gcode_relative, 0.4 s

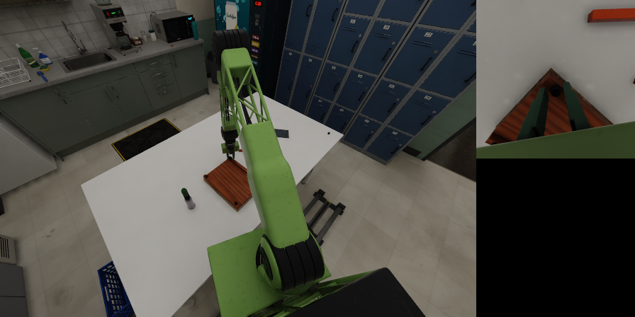R 758 -36 48, 0 0 -100, -9 -100 0, 28. Base. Head -19 50. Camera 13 169 964, 61 -21 -77, -33 -94 0

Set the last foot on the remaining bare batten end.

G91 G1 X-0.5 Y0.2 Z26.1
